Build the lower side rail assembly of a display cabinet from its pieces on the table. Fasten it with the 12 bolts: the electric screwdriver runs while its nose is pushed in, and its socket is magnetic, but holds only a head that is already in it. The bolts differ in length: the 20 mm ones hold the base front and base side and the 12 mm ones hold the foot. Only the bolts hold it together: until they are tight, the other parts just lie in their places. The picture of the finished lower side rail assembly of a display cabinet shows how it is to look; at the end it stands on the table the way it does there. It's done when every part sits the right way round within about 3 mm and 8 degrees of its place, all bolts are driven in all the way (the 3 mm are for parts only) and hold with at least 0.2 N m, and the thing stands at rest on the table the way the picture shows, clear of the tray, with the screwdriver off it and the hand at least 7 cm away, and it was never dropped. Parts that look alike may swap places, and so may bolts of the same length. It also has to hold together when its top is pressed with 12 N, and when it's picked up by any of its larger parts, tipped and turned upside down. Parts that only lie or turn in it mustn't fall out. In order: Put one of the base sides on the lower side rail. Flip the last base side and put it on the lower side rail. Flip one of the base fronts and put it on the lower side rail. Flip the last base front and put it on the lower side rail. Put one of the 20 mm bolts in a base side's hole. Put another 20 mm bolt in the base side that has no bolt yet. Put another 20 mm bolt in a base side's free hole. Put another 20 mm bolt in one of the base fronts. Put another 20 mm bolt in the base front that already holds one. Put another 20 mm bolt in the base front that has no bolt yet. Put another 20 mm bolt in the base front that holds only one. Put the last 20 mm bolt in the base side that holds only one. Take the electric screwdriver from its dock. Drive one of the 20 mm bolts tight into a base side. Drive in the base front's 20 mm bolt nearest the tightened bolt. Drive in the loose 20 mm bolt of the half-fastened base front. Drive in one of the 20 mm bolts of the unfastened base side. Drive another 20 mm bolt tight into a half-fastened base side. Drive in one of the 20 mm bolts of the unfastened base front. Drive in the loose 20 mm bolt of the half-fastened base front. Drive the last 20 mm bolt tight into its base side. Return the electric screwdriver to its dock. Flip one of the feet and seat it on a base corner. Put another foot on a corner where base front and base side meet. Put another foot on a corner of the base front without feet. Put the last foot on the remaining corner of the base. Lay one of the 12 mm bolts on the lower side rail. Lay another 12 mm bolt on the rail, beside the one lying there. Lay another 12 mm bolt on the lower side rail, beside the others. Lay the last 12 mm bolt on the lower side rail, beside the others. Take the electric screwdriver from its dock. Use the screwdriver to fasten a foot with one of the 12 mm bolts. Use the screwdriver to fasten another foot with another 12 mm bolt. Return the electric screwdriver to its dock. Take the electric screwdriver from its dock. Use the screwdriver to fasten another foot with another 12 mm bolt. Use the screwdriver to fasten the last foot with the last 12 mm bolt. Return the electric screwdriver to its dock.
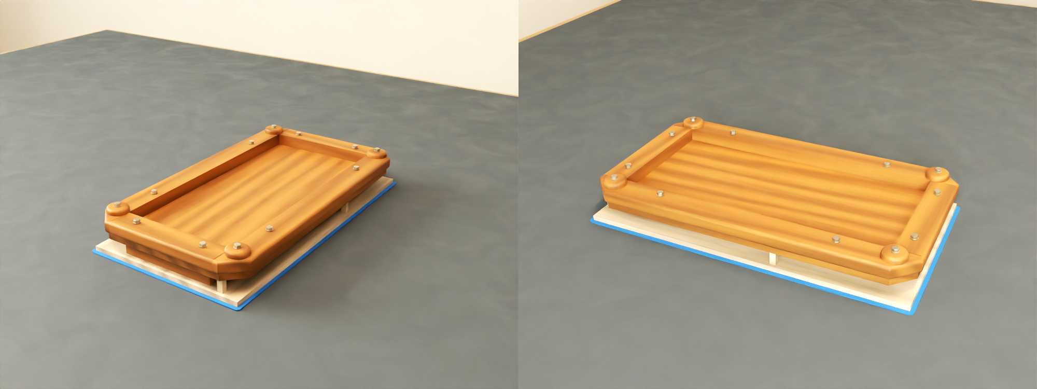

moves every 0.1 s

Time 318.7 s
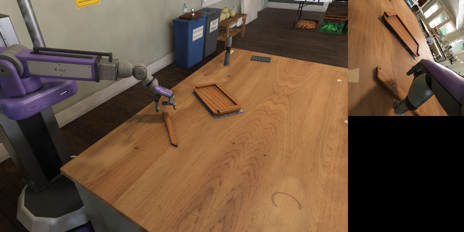C535 R488655498505596472598501518045t515505622i515592622m506537587r491531579l482532570e435602500

R492515537485499497500t500509500i500490501
R495511522491499498500t500507500i500490501
R497505509496500499500t500505500i500490501
Rt500504500
